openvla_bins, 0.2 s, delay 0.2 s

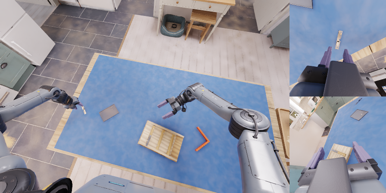R 116 102 745, -83 52 21, -21 -63 75, 94. L -538 78 885, 0 36 93, -86 48 -18, 39. Base. Camera 933, 0 -36 -93

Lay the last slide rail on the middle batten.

128 128 128 128 128 128 255 128 133 141 128 128 126 54 128 128 128
